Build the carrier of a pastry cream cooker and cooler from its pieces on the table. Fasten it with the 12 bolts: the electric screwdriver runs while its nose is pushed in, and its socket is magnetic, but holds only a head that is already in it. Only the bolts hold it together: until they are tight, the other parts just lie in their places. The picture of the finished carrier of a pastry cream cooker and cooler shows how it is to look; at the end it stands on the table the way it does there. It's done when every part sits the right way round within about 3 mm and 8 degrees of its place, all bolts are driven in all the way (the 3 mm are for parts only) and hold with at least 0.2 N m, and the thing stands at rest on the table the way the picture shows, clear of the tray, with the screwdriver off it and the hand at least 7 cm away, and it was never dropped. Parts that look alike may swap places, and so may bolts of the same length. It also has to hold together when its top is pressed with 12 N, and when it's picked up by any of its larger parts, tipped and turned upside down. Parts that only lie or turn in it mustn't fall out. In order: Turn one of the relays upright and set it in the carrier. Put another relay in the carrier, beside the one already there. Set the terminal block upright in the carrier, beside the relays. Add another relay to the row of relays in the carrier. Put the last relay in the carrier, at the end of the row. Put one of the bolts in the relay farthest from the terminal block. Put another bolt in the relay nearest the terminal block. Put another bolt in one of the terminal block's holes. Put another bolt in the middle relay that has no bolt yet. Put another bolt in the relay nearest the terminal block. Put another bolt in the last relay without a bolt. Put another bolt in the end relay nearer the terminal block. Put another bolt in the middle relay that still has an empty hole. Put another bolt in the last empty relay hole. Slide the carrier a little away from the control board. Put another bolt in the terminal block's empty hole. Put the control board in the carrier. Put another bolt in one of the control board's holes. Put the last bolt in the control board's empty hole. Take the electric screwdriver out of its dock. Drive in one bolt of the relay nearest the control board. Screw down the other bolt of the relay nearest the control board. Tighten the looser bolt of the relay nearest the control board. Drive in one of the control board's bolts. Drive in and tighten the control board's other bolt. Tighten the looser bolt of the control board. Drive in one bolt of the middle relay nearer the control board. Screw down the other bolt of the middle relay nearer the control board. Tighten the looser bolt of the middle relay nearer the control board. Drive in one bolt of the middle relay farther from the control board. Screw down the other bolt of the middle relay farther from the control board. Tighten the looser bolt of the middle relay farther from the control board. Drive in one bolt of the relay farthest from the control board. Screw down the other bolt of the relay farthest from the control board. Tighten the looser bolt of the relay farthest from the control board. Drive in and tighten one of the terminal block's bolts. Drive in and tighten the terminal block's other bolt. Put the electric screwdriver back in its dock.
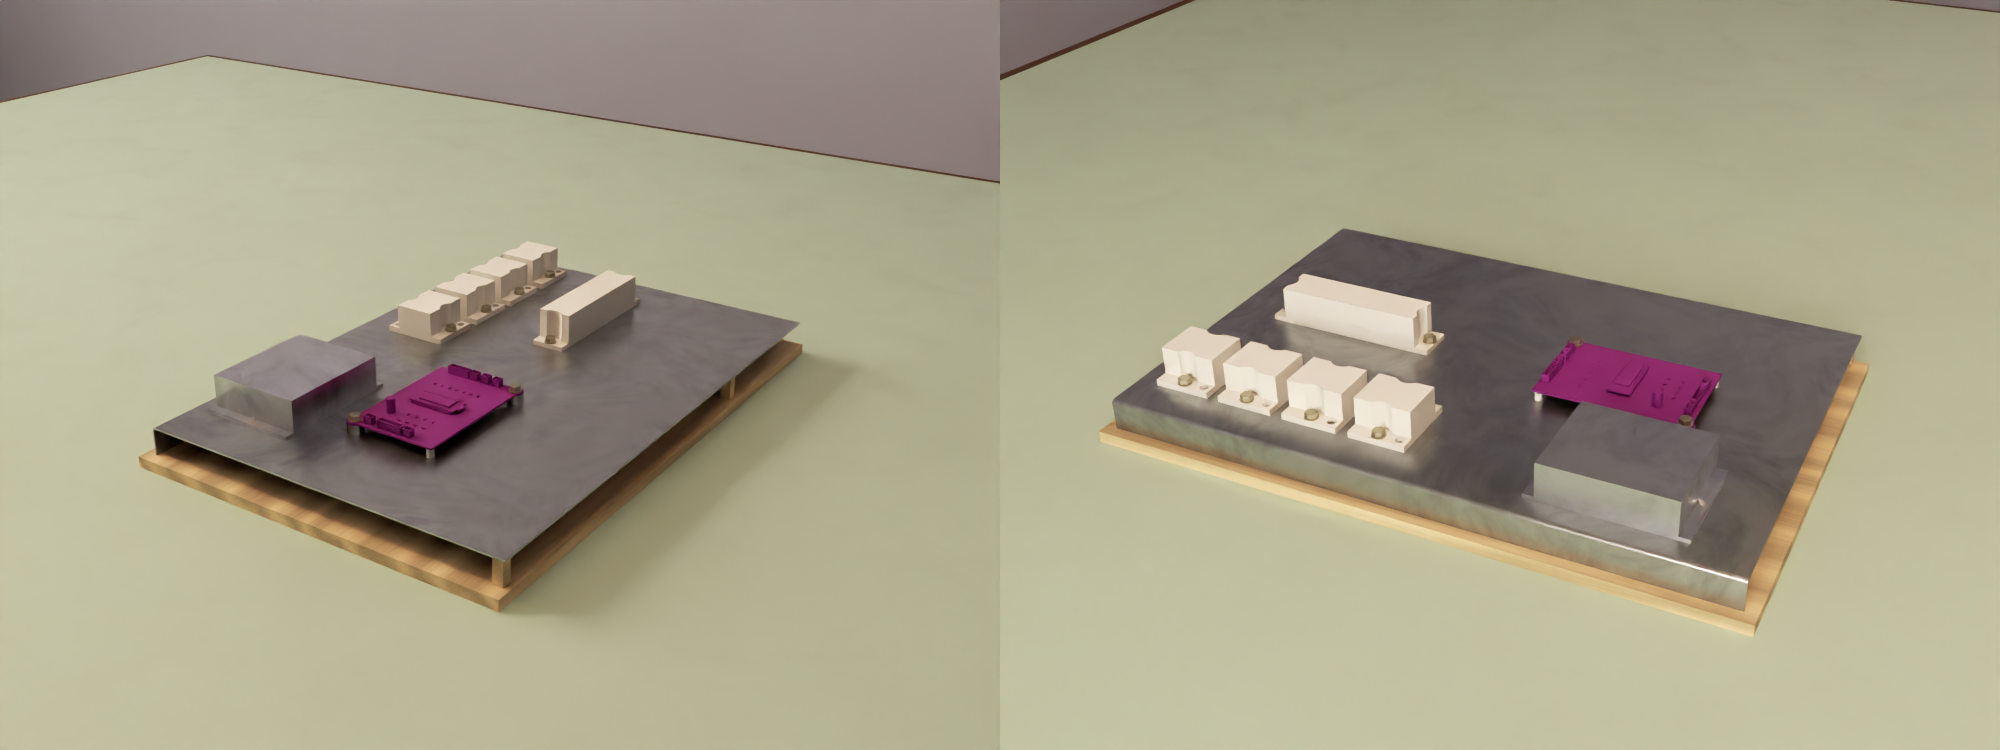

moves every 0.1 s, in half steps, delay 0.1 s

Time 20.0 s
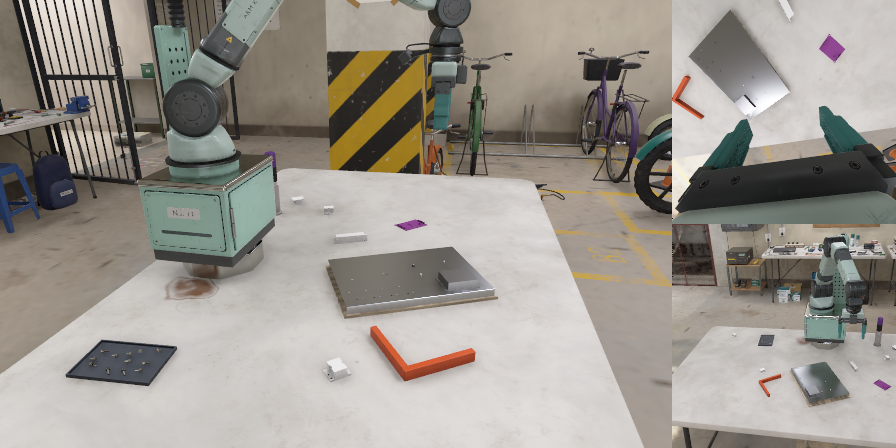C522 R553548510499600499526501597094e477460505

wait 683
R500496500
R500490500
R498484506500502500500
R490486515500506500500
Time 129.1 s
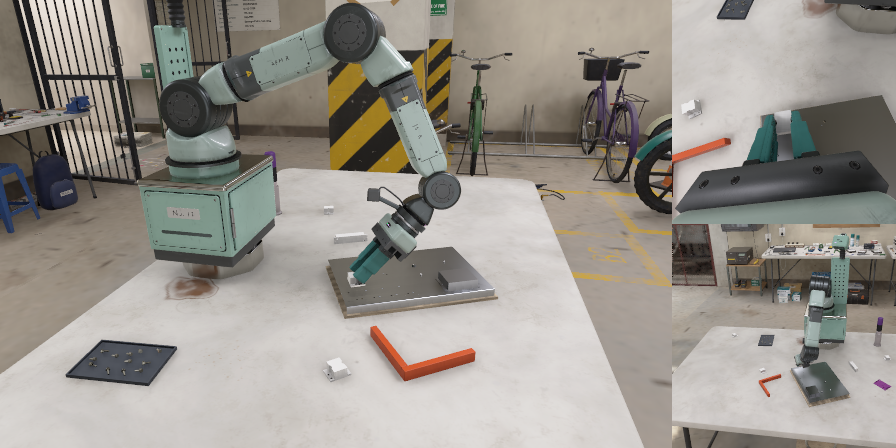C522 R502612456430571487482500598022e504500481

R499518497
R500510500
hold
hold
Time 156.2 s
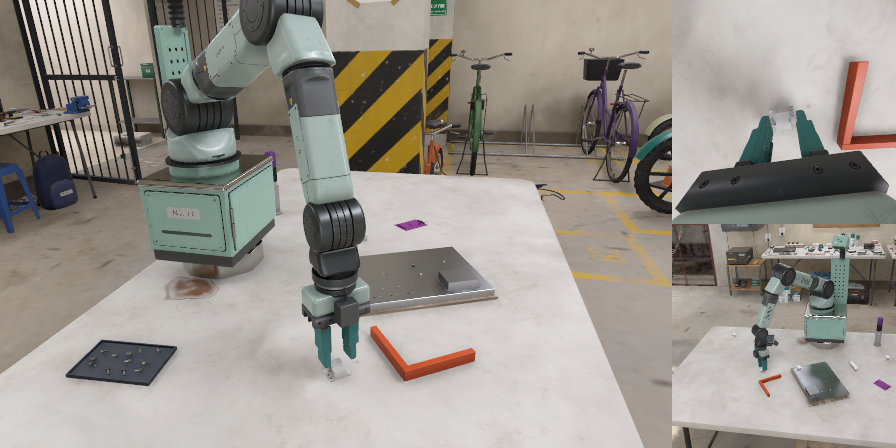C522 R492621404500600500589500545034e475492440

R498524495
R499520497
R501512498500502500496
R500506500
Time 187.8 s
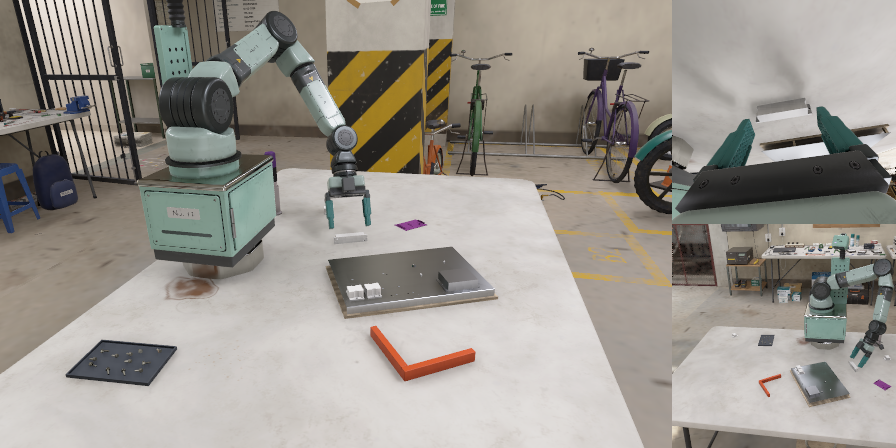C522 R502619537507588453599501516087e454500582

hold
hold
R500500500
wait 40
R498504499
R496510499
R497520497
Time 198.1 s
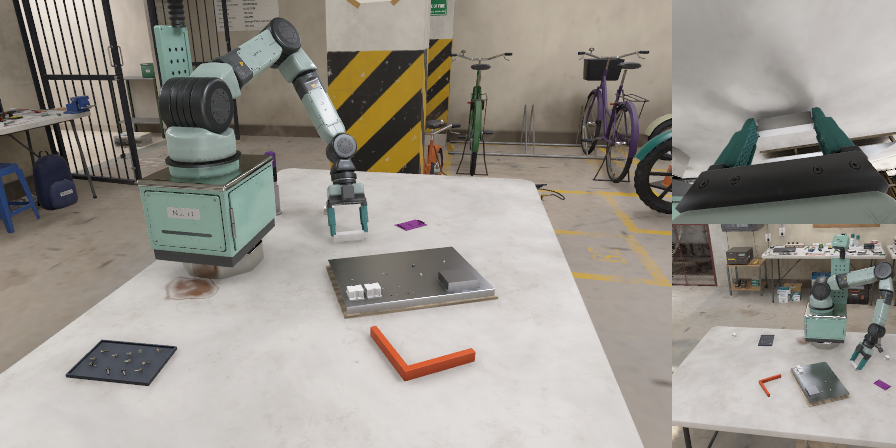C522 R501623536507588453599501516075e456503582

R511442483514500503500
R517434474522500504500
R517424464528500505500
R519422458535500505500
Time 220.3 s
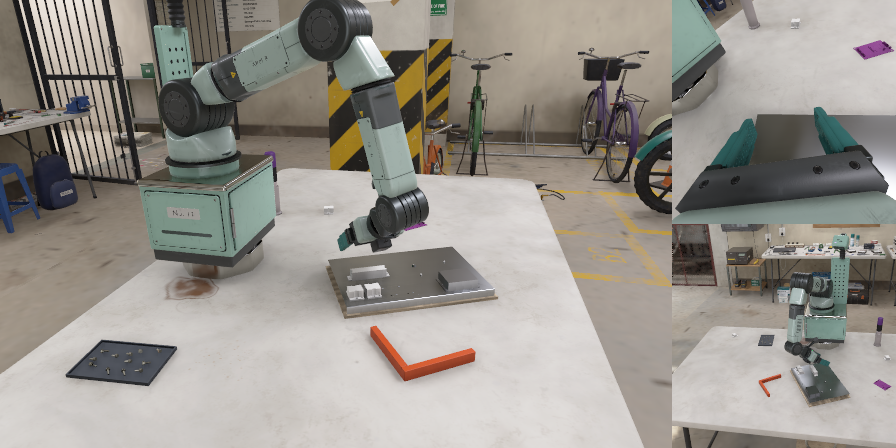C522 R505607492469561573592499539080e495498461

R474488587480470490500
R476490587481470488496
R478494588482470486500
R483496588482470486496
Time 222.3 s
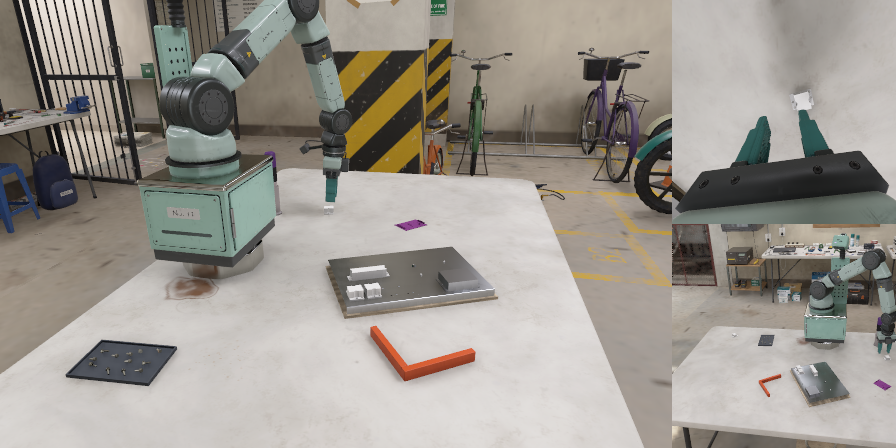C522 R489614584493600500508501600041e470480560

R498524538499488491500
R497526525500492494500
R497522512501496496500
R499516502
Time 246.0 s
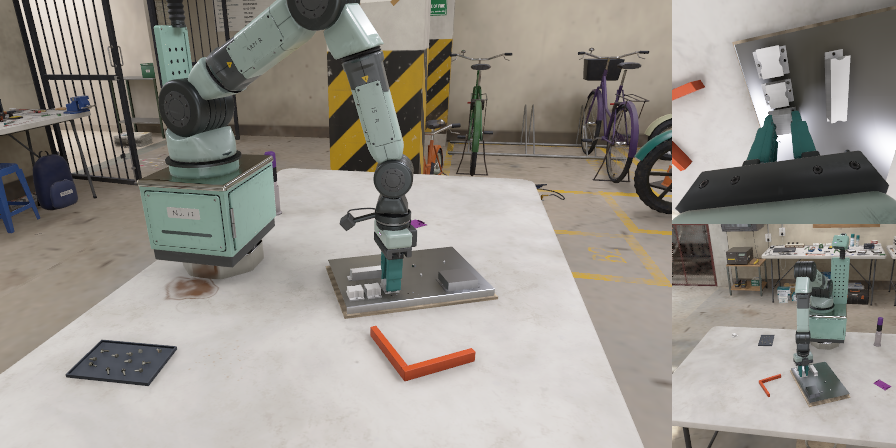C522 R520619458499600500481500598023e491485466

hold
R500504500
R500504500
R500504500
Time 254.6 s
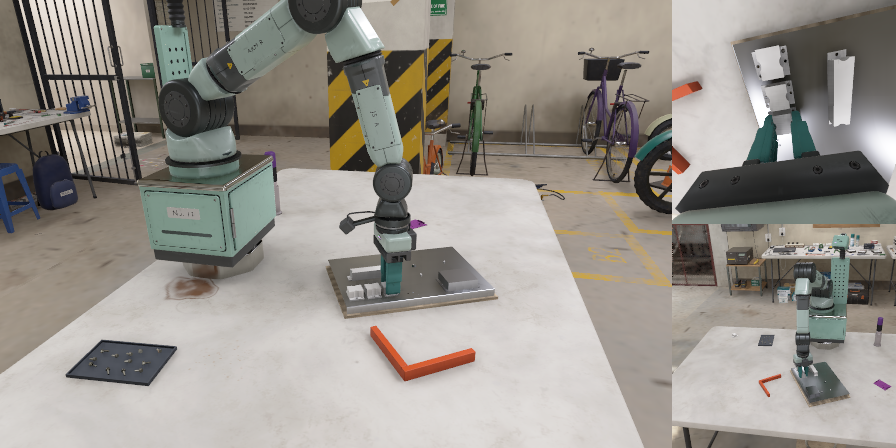C522 R520621458499600500481500598023e491486466

hold
hold
R500496500
R500490500
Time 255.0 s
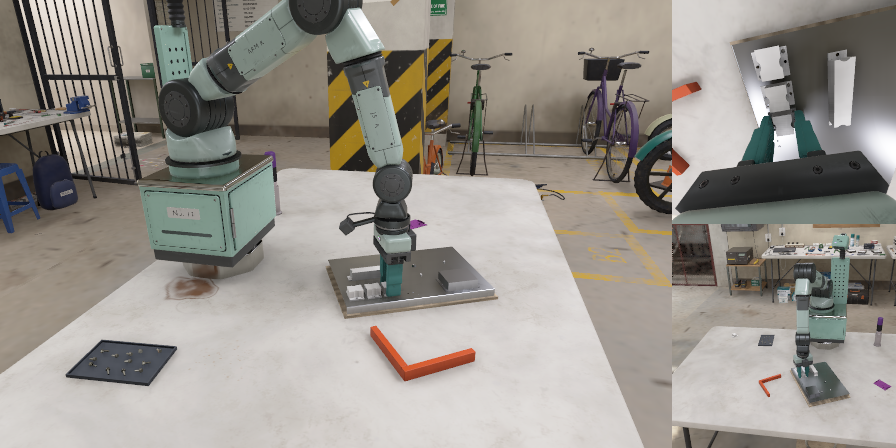C522 R520621458499600500481500598031e491487466

R498478499
R498464499
R488456491500498500500
R472456478500496500500
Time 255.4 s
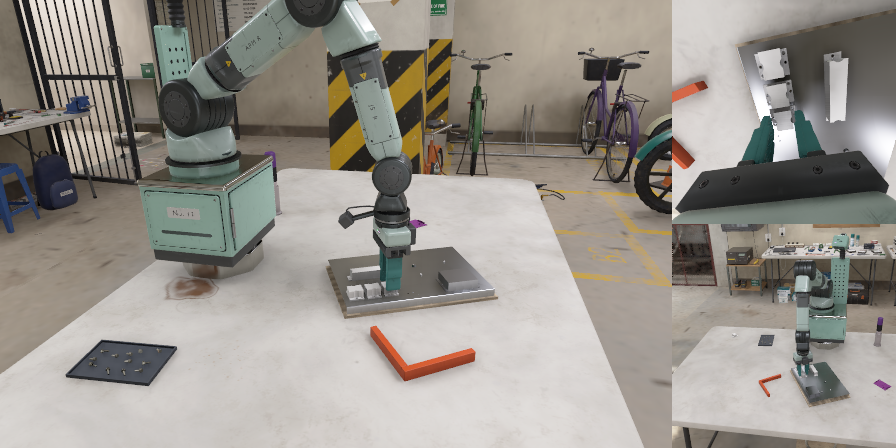C522 R520615458500600500481500598031e487481466

R450460463500496500500
R433466452500494500500
R421472443500492500504
R418480442500492500500
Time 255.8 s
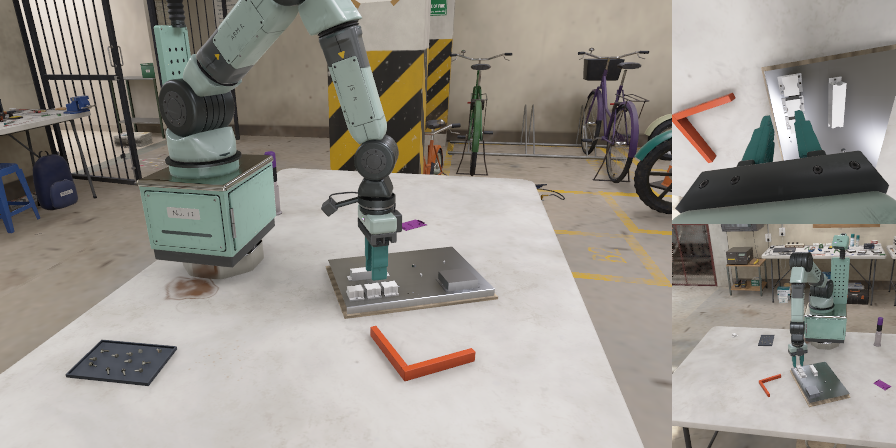C522 R510608451500600499478501598031e479475462

R418486442501492503500
R417488439501492503500
R413488438500492500500
R413488438500494500500
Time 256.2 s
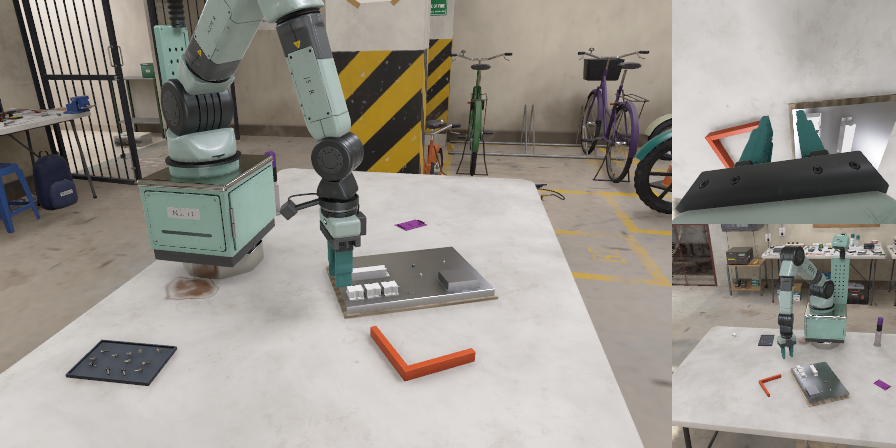C522 R492604438499600500472500596035e465470452

R412492439500494500500
R411494441500492500500
R410496439500492500500
R410496439499492502500
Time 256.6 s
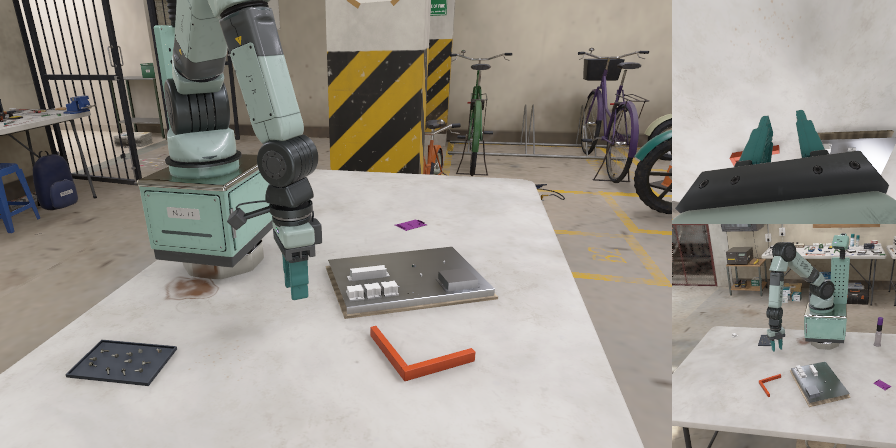C522 R473602425500600500467500594035e449468443

R410498439499492502500
R412500439500492500500
R413500438500492500500
R415500438500494500500
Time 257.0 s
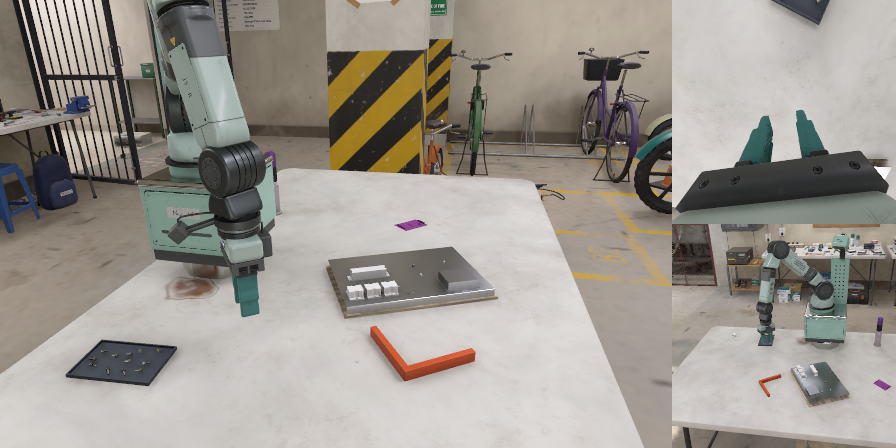C522 R454602412499600500461499592035e432469437

R414502440500494500500
R411504441498492499500
R411506441498492499500
R411510441499492502500
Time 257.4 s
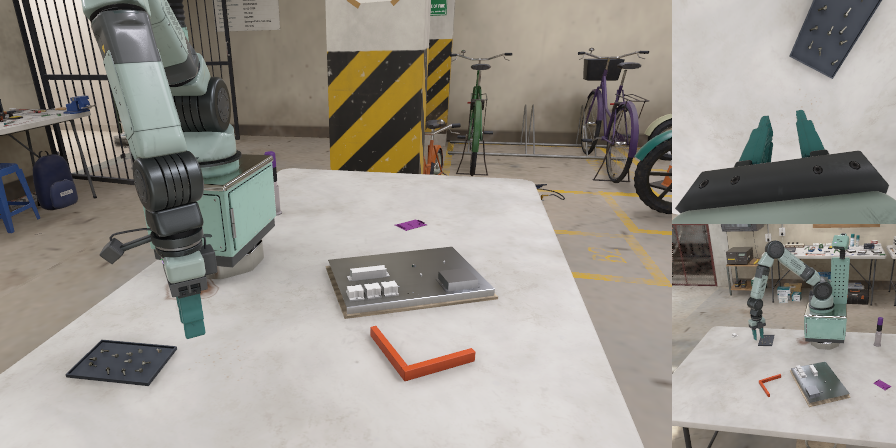C522 R435602399500600500456499590035e415473433

R413512442499492502500
R414514440500492500500
R416514441500494500500
R415518443500494500500
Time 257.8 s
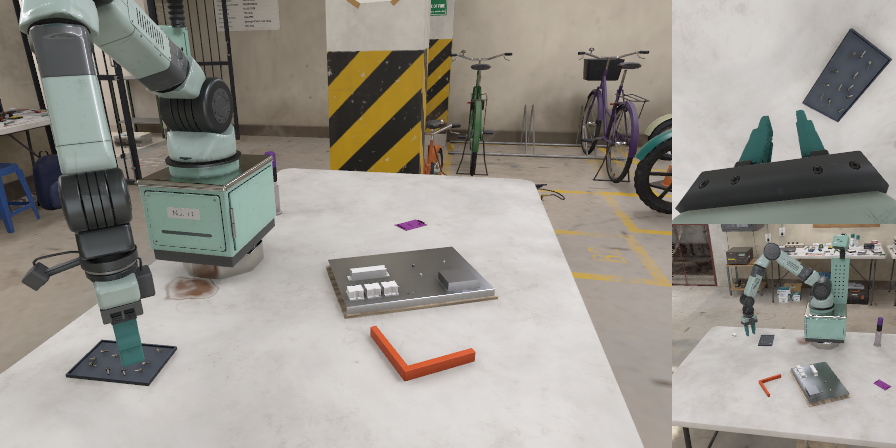C522 R417605386500600501451499587035e400480430

R416520441498492499500
R412524439498492499500
R417526439499492502500
R421528443499492502500
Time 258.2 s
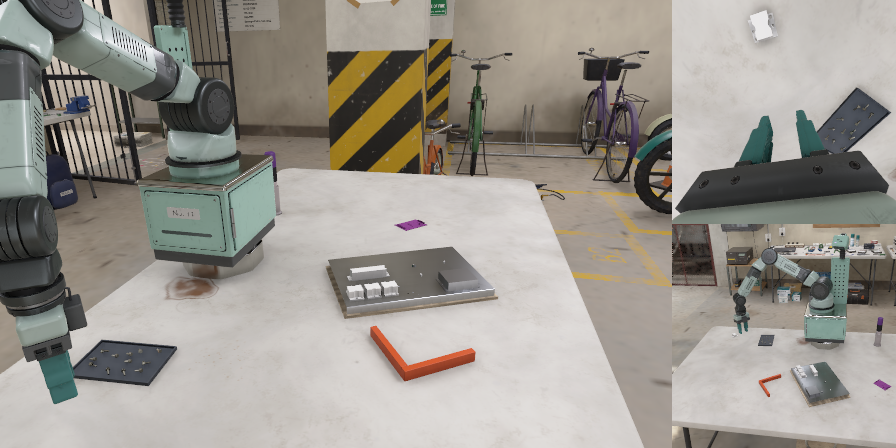C522 R398609373500600501446500584035e388491428

R422528446500494500500
R430526453500494500500
R443528460
R462528472497496501500
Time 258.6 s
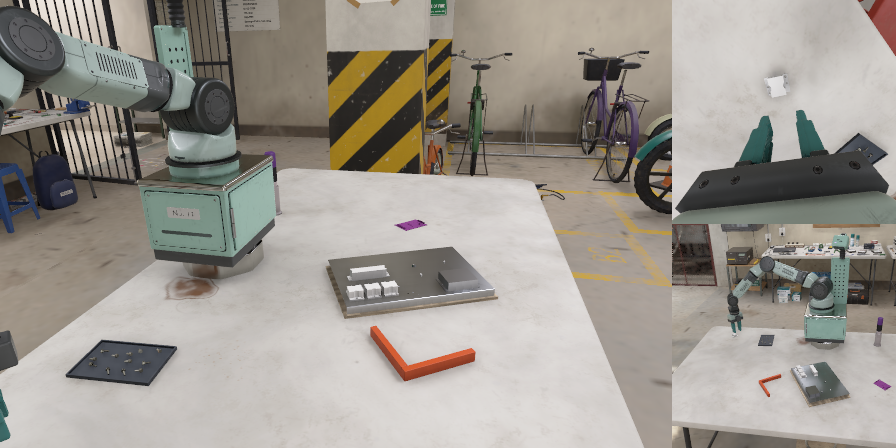C522 R382615362500600501442499581035e380505425

R474528483
R490522494
R499514497
hold
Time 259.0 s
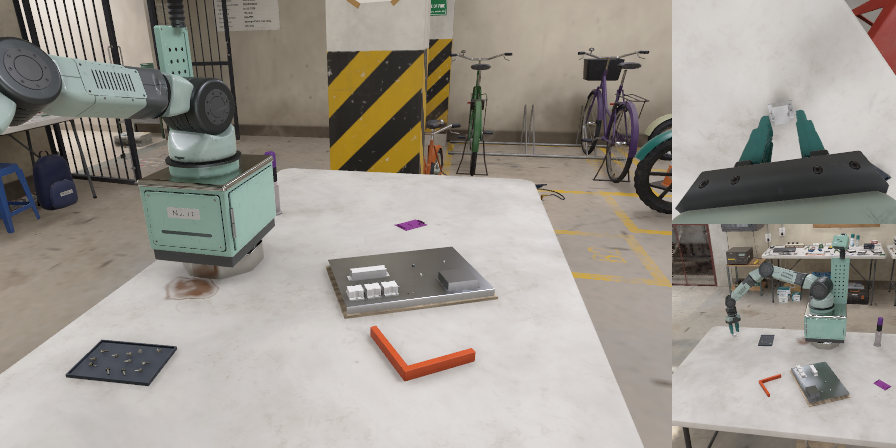C522 R376620358500600501440499580035e378513423

hold
hold
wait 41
R498504499
R495508496
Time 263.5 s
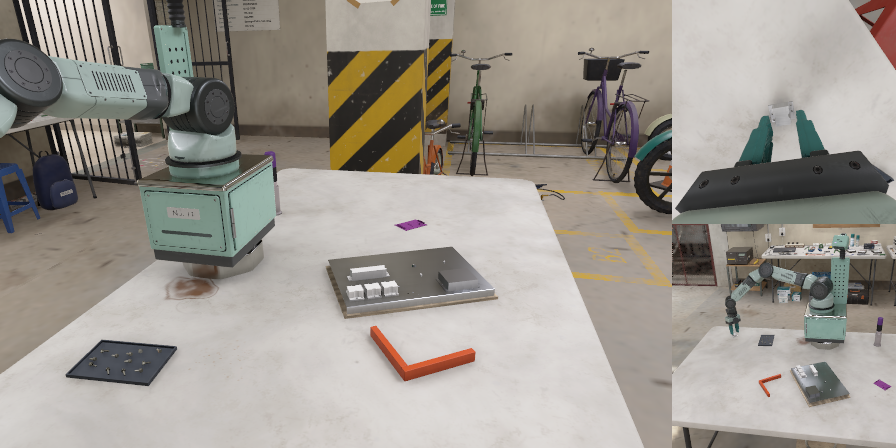C522 R376621358499600500440499580035e379514423

R496516494
R498522493
R500520496
R500514500500500500496
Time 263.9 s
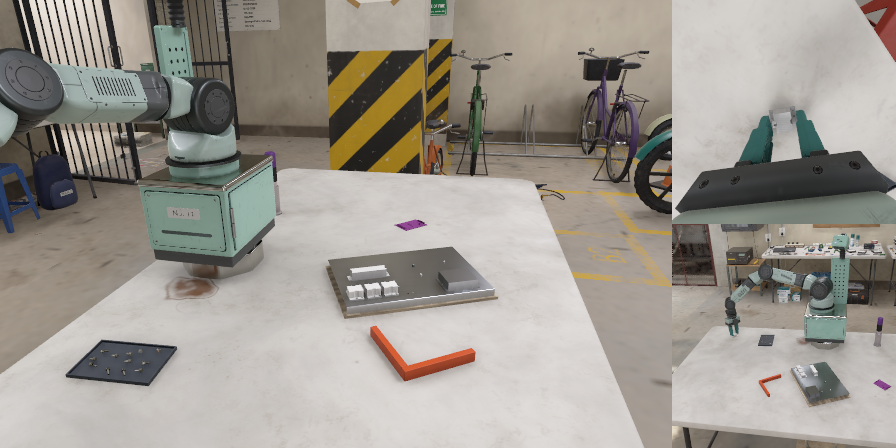C522 R375625357499600500440499580035e379518422

R500506500
R500502500500500500496
R500500500500500500496
hold
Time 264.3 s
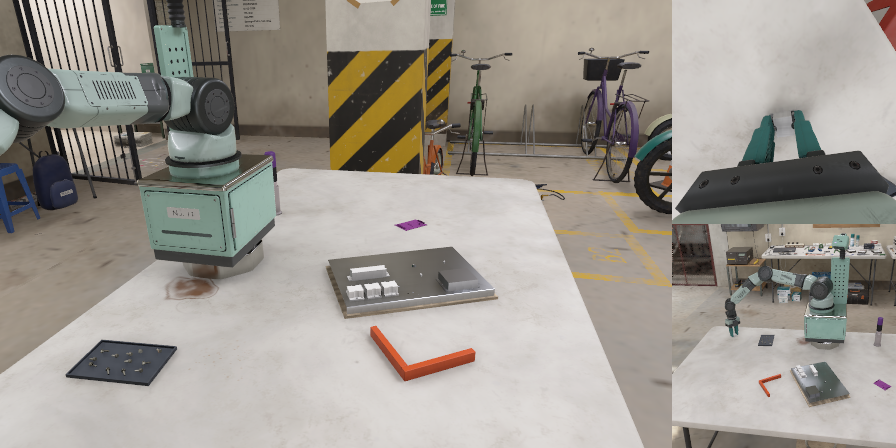C522 R375626357499600500440499580030e379519422

R500500500500500500496
hold
R500500500500500500496
hold
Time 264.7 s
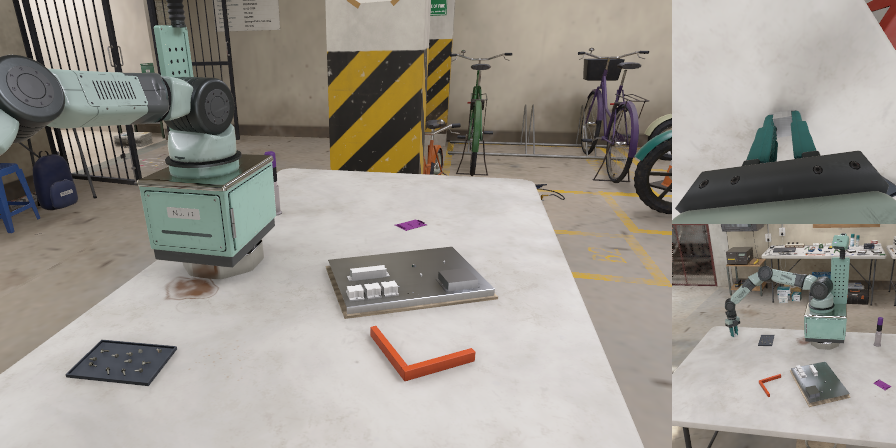C522 R375626357499600500440499580023e379519422

hold
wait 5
Re518494492
hold
hold
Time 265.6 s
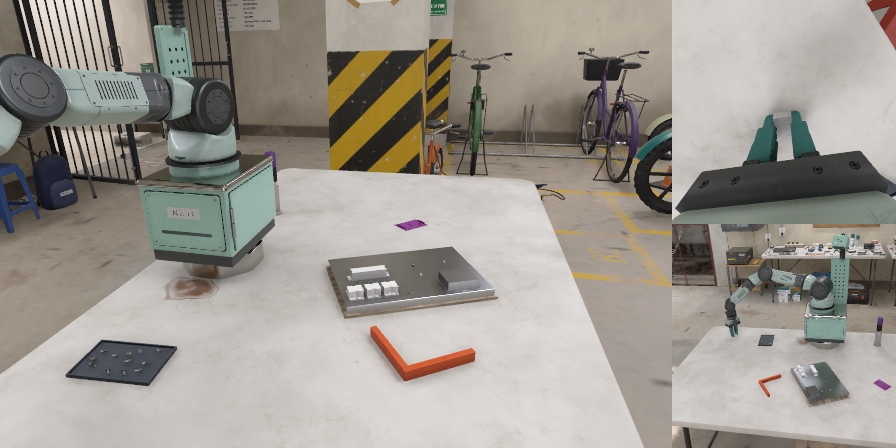C522 R375626357500600500440499580023e380518421

hold
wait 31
R500496500
R500490500
R503478503
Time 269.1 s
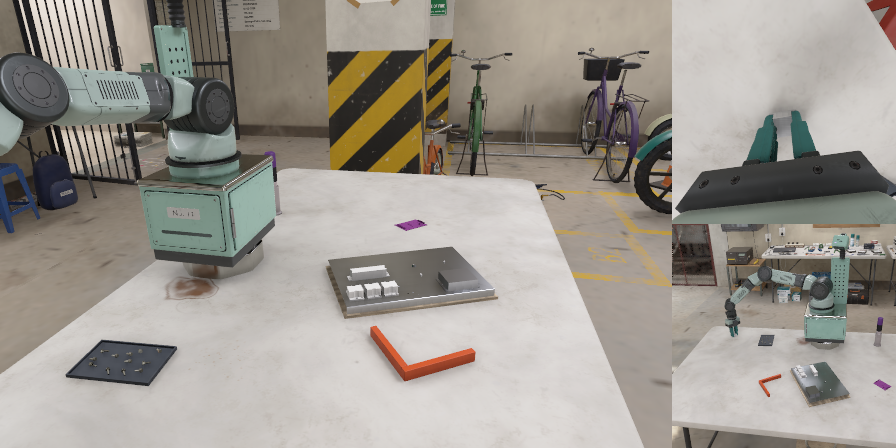C522 R375626357499600501440499580023e381518421

R510468508
R525462518500502500500
R548462536500506500500
R567466548500506500500
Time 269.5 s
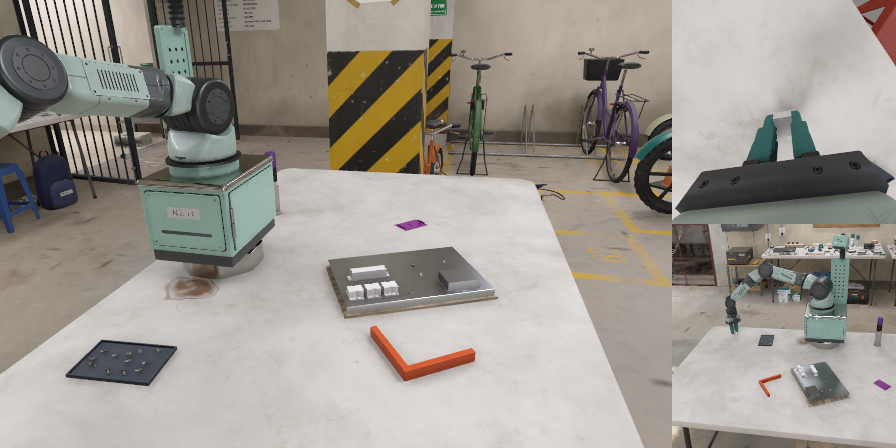C522 R378620359499600500441499581023e382510422

R580468558503506499500
R586470560503508499500
R591472558500508500500
R589474557500508500500
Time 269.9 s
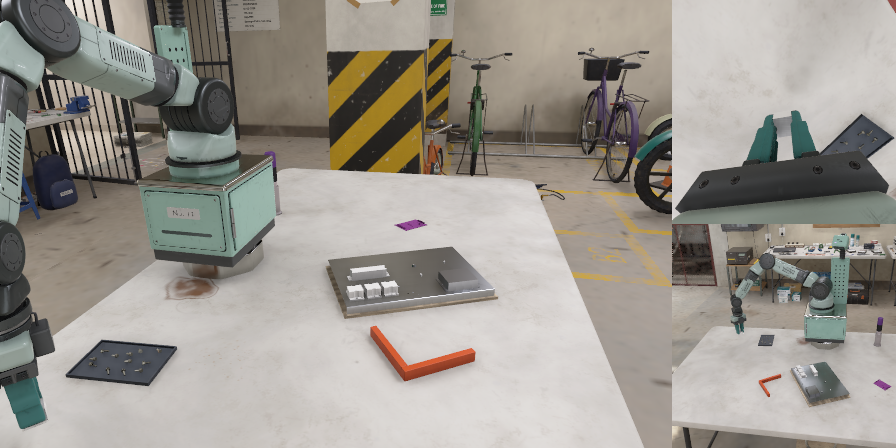C522 R394613370500600500445500584023e389494425

R587476558503506499500
R589476559503506499500
R590478561500508500500
R592480562500508500500
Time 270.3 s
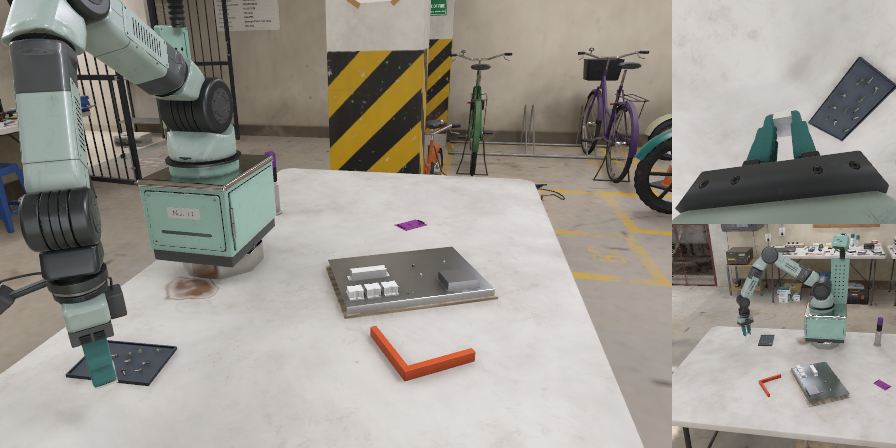C522 R413607383500600501449499586023e402482428

R592482562500508500500
R589486559500508500500
R591492559501506498500
R591494559503506499500
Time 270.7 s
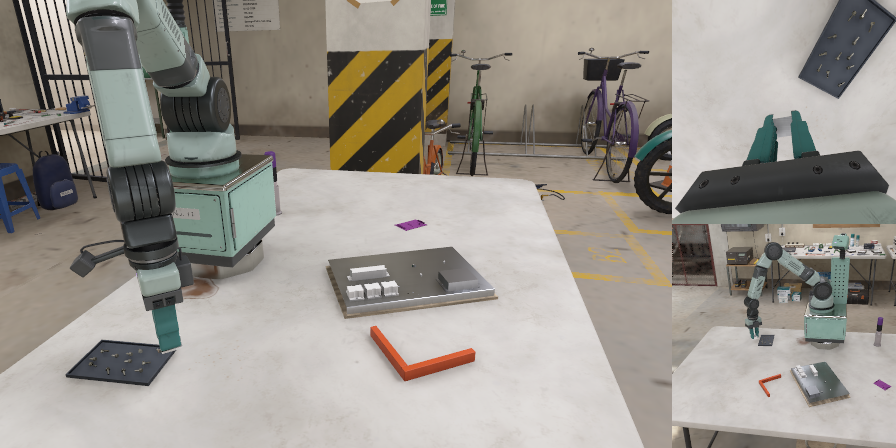C522 R433604396499600500455500589023e417473432

R588496561502508501500
R590498561500508500500
R588498561500508500500
R592498560500508500500
